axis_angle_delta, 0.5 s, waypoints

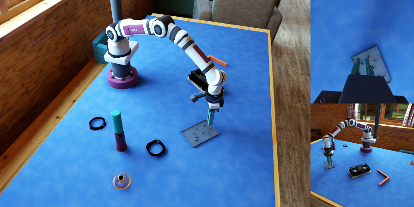R 512 -190 43, 7 3 -100, 31 -95 -1, 12. Camera 486 -901 814, -22 67 -71, 95 31 0

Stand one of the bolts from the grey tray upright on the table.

position: 0.5 -1.8 -2.0; rotation: -0.21 -0.42 -0.88 1.7
